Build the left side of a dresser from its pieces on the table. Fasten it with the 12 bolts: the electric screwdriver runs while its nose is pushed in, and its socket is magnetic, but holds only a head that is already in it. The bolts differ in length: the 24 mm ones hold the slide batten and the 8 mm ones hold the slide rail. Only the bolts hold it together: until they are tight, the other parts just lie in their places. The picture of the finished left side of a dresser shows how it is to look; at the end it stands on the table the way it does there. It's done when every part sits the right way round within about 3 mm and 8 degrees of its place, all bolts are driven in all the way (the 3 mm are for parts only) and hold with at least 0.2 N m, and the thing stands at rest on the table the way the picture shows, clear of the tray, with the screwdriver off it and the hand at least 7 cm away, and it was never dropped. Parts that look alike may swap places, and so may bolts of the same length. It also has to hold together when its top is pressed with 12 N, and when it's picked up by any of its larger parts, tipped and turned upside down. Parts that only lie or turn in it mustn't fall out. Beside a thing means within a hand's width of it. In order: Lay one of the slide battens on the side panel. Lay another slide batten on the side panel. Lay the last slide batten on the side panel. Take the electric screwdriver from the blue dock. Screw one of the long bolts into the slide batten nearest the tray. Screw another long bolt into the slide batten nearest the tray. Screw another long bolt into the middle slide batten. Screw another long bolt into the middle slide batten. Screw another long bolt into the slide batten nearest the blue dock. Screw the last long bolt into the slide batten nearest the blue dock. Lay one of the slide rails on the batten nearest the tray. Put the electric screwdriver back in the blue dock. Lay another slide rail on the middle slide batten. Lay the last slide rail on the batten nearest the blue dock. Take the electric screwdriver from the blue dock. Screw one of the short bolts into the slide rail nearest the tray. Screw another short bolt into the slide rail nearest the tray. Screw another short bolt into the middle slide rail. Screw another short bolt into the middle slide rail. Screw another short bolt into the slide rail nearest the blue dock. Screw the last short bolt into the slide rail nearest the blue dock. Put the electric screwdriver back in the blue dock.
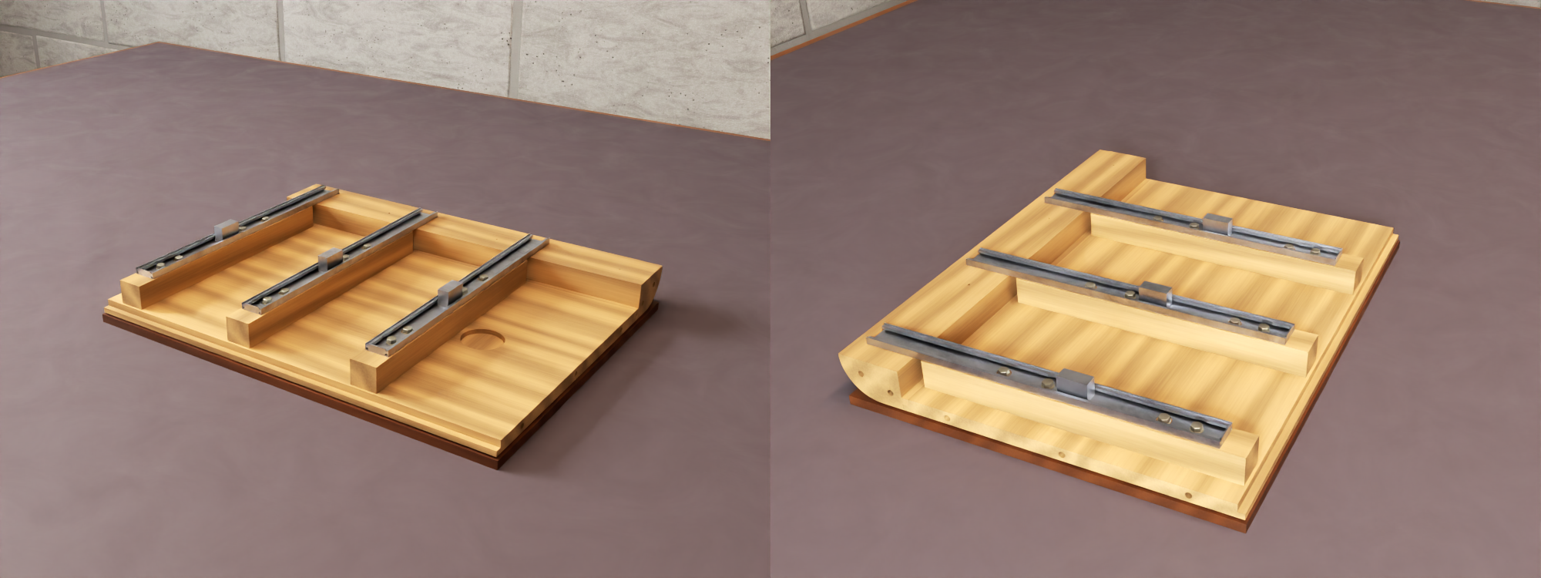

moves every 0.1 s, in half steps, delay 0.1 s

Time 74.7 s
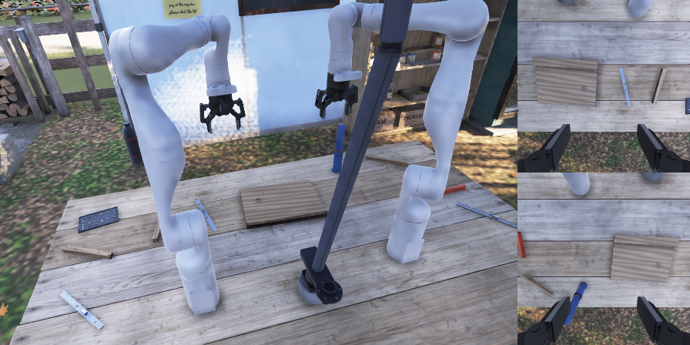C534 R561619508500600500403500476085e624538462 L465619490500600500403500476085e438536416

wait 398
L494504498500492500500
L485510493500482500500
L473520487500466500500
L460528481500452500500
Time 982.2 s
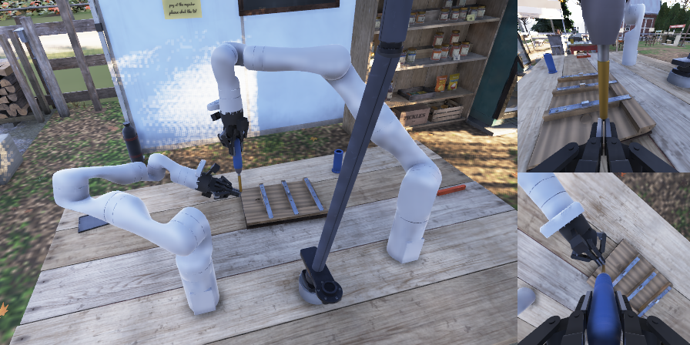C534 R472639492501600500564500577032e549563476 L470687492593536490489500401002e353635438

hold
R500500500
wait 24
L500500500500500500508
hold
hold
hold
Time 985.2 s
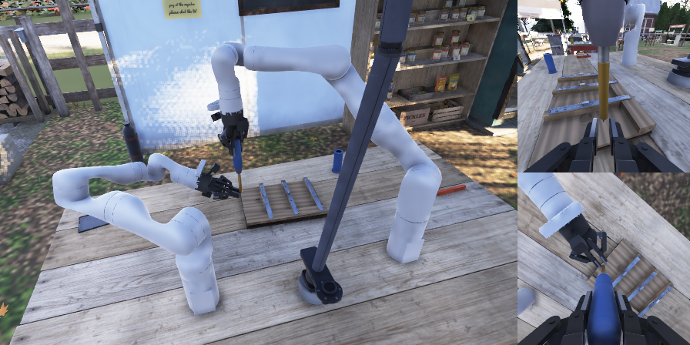C534 R473640492501600500564500577032e549563476 L470687492593536490489500401014e353635438

hold
hold
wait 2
L498500499
L489500501
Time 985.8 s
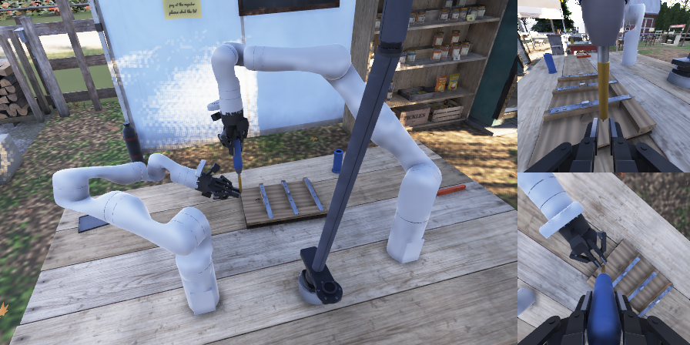C534 R472640492501600500564500577032e549563476 L470687492593536490489500401014e353635438

L476500503
L455500505
L438494504
L427478500
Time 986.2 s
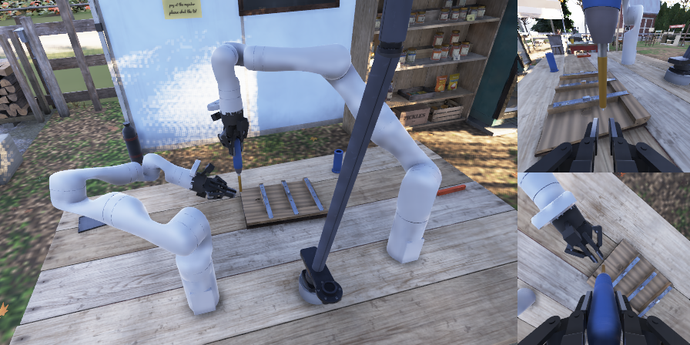C534 R472640492501600500564500577032e549563476 L460687493593536491490500401014e351635433

L427460492
L422446488
R502498501 L421440486
R514496502 L421446484e489476461
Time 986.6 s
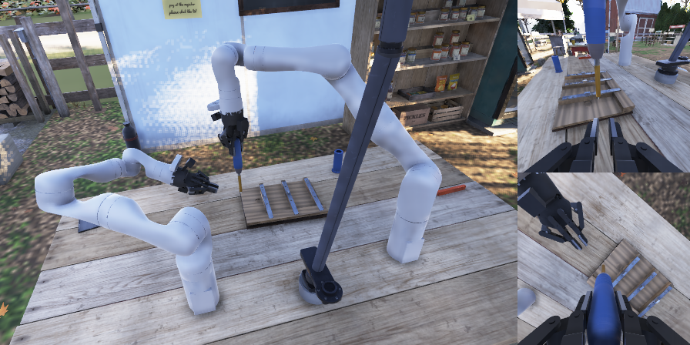C534 R473640492501600500564500577032e549563476 L444677490593536491490500400014e348627424

R530494505 L430458482
R554490509 L450472486
R578490512e577454508 L469484492
R593490517 L489494496
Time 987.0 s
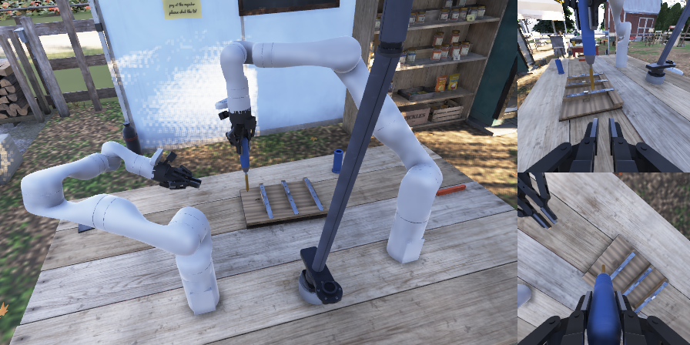C534 R484639493501600500564500577032e560556477 L432670487593536491490500401014e347625418

R599492519
R602494517 L502500501
R603498520 L500500500
R603504518
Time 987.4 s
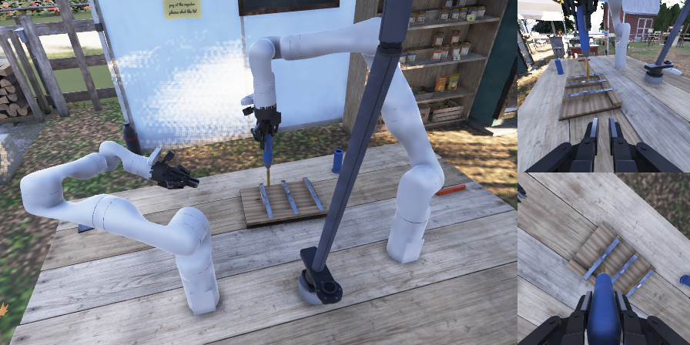C534 R505638497500600500564500577032e579546474 L432670487593536490490500401014e347625419

R603508518
R602510515
R602512517e568476469
R598516516
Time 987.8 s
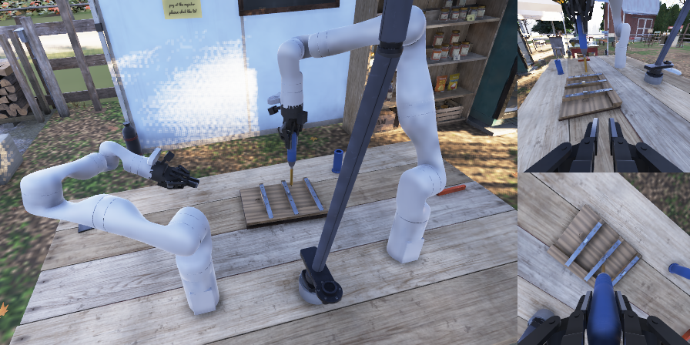C534 R530642502500600500564500577032e595540468 L432670487593536490489500401014e347625419

R591520516
R572528512
R551536510
R525534506
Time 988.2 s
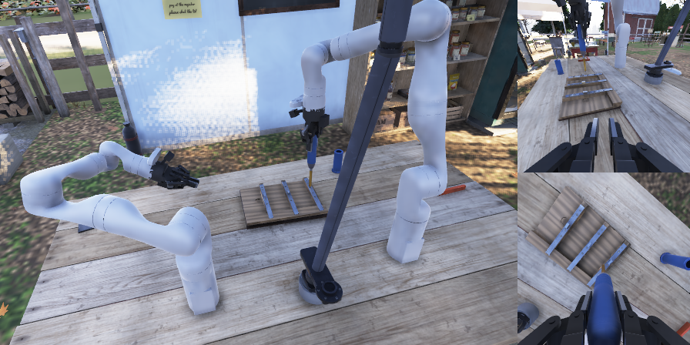C534 R543648504500600500564500577032e603537463 L432670487593536490489500401014e347625419

R508528502
R499514502
hold
R498498499
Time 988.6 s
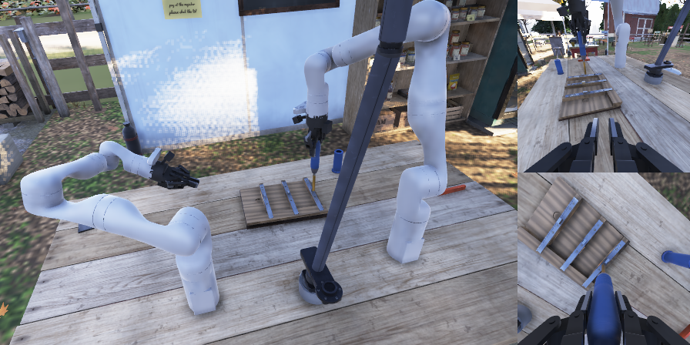C534 R544652504501600500564500577032e602538465 L432670487593536490489500401014e347625419

hold
hold
hold
hold
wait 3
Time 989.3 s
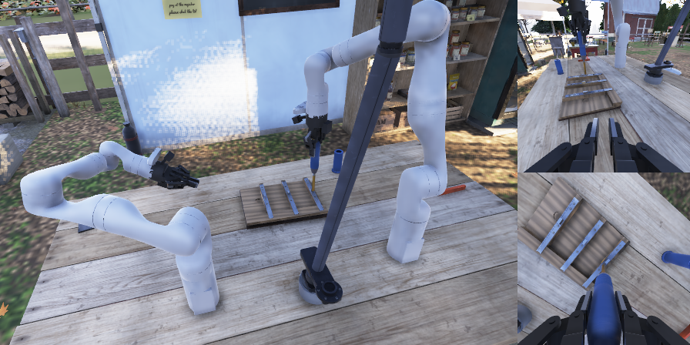C534 R544652504501600500564500577032e602538465 L432670487593536490489500401014e347625419

hold
hold
hold
hold
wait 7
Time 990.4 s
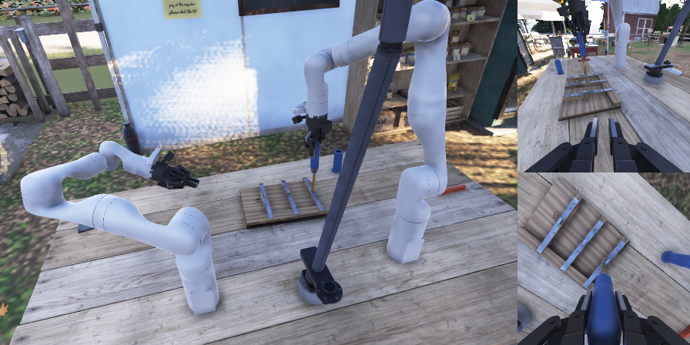C534 R544652504501600500564500577032e602538465 L432670487593536490489500401014e347625419

hold
hold
hold
hold
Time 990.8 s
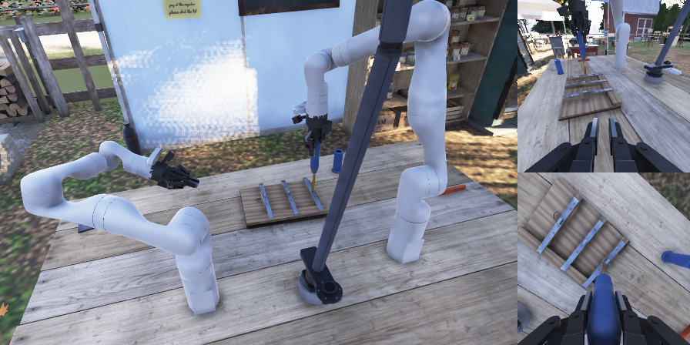C534 R544652504501600500564500577032e602538465 L432670487593536490489500401014e347625419

hold
hold
hold
hold
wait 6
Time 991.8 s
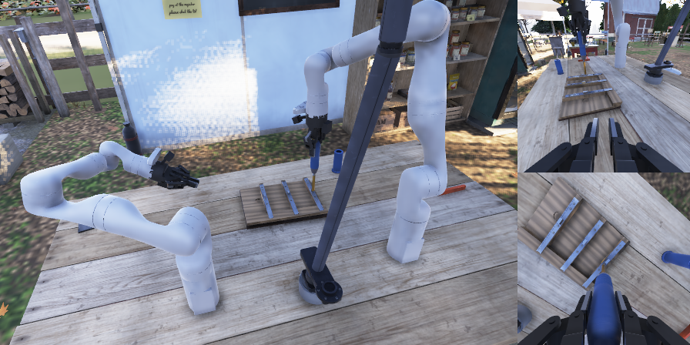C534 R544652504501600500564500577032e602538465 L432670487593536490489500401014e347625419

hold
hold
hold
hold
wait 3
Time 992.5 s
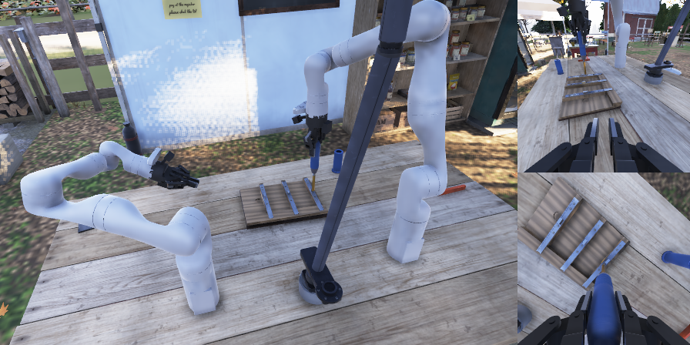C534 R544652504501600500564500577032e602538465 L432670487593536490489500401014e347625419

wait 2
R499498502
R500500506
R500502506
R499502504
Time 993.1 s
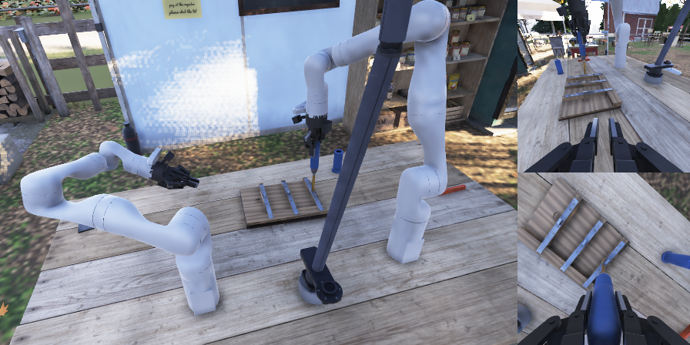C534 R544652505501600500564500577032e602538465 L432670487593536490489500401014e347625419

R499502502
R500504500
R501504498
R501504498
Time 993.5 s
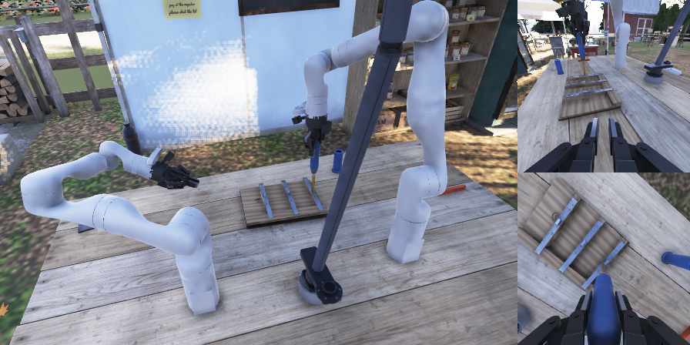C534 R544653505501600500564500577032e602538466 L432670487593536490489500401014e347625419

R500502500
hold
hold
hold
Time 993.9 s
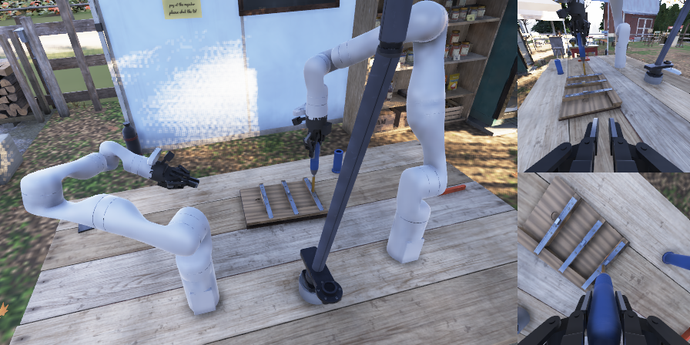C534 R544654505501600500564500577032e602538466 L432670487593536490489500401014e347625419

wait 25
R500500500
R499502497
R501502498
R501502498
hold
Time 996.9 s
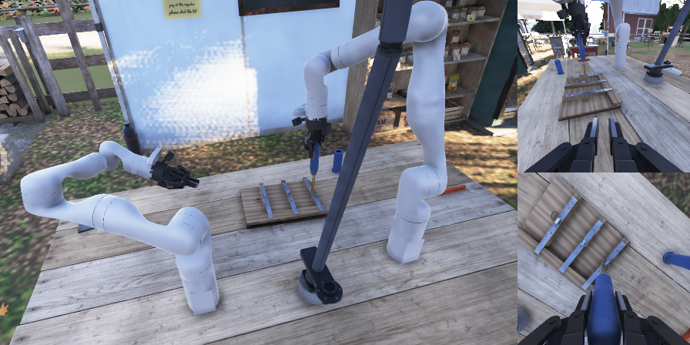C534 R544654505501600500564500577032e602538466 L432670487593536490489500401014e347625419

hold
hold
hold
hold
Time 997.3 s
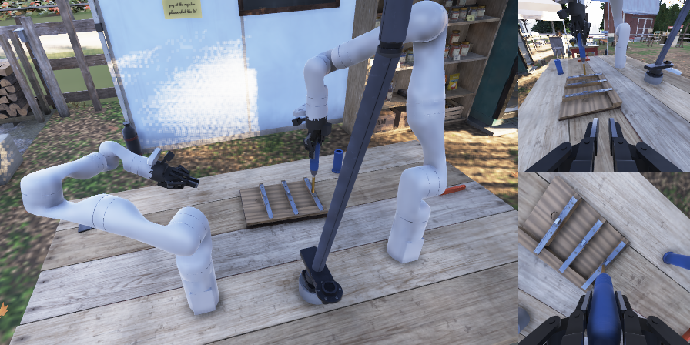C534 R544654505501600500564500577032e602538466 L432670487593536490489500401014e347625419

hold
hold
hold
hold
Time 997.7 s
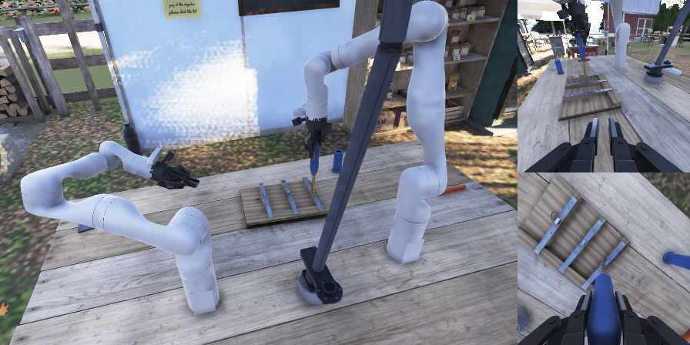C534 R544654505501600500564500577032e602538466 L432670487593536490489500401014e347625419

hold
hold
hold
hold
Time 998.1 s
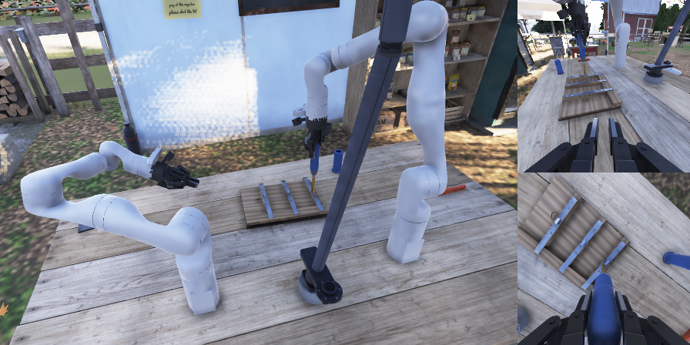C534 R544654505501600500564500577032e602538466 L432670487593536490489500401014e347625419

hold
hold
hold
hold
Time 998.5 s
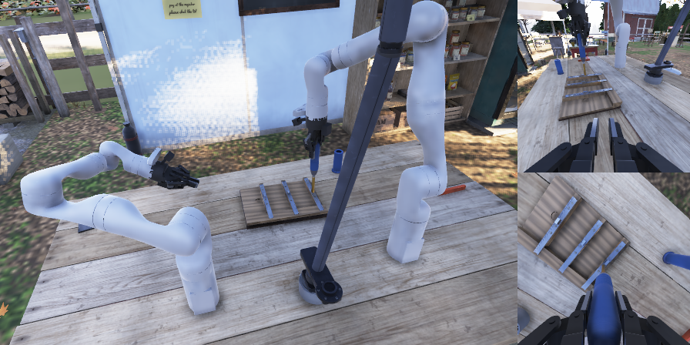C534 R544654505501600500564500577032e602538466 L432670487593536490489500401014e347625419

hold
hold
hold
hold
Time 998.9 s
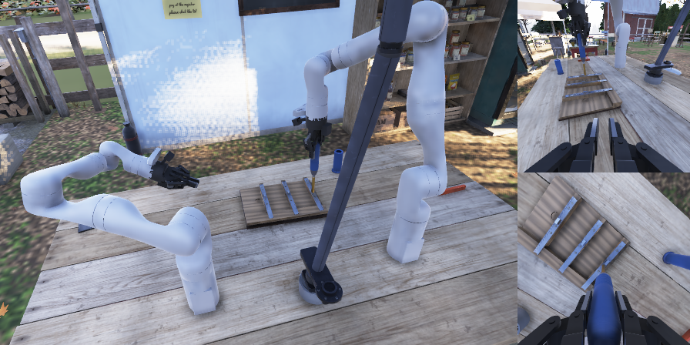C534 R544654505501600500564500577032e602538466 L432670487593536490489500401014e347625419

hold
hold
hold
hold
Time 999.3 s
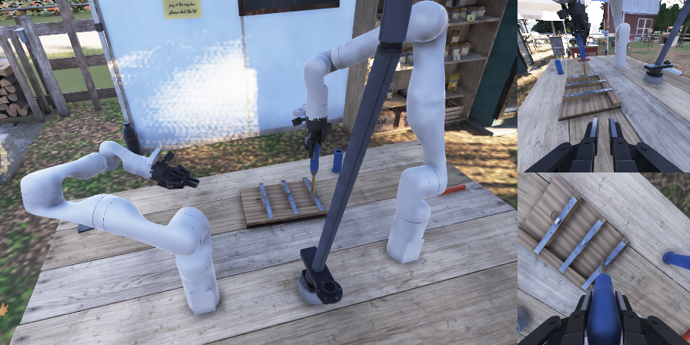C534 R544654505501600500564500577032e602538466 L432670487593536490489500401014e347625419

hold
hold
hold
hold
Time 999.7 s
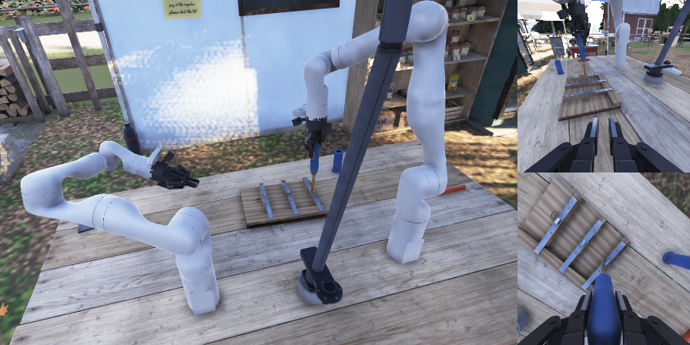C534 R544654505501600500564500577032e602538466 L432670487593536490489500401014e347625419

R500500500
R500496500
R501494503
hold
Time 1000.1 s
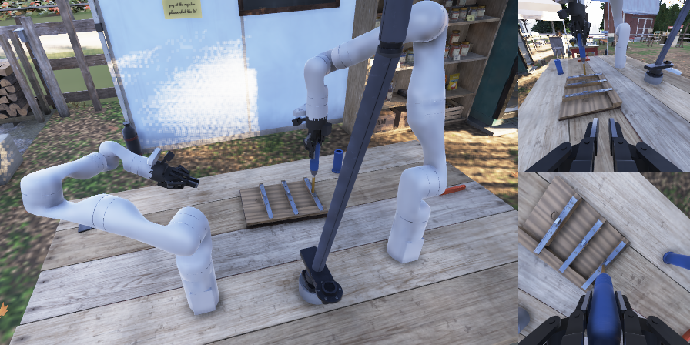C534 R544654505501600500564500577032e602538466 L432670487593536490489500401014e347625419

R499496502
R498500499
R498502499
R500502500
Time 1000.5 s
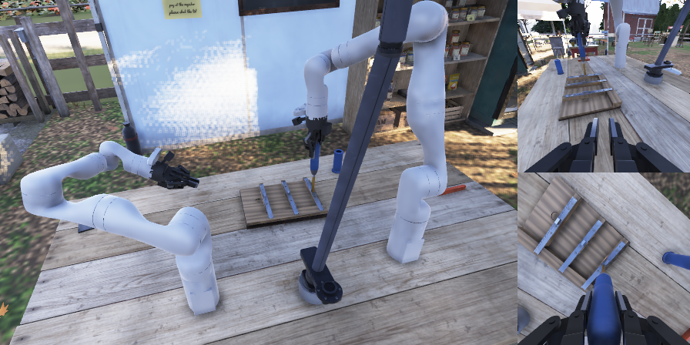C534 R544654505501600500564500577032e602538466 L432670487593536490489500401014e347625419

R500502500
hold
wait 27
R500504500
R500508500
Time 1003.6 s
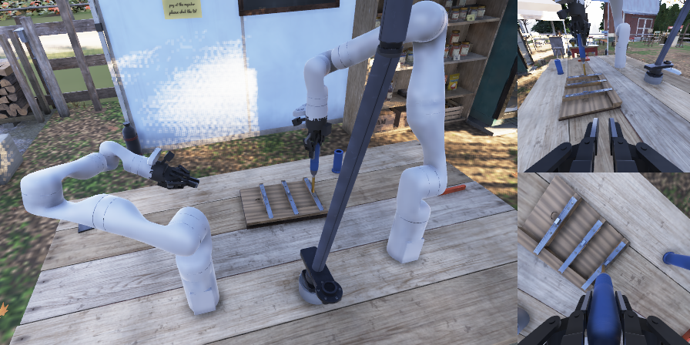C534 R544654505501600500564500577032e602538466 L432670487593536490489500401014e347625419

R500512500
R500514500
R500514500
hold
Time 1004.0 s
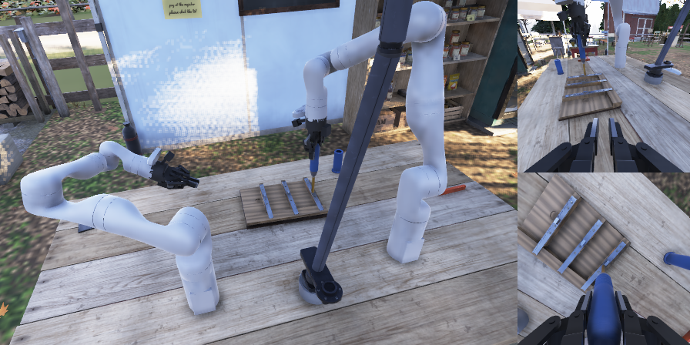C534 R544655505501600500564500577032e601539467 L432670487593536490489500401014e347625419

hold
hold
hold
hold
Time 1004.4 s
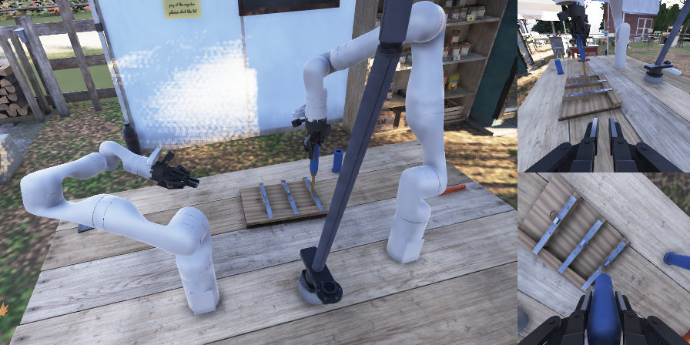C534 R544656505501600500564500577032e601539467 L432670487593536490489500401014e347625419

hold
hold
R500510500
hold
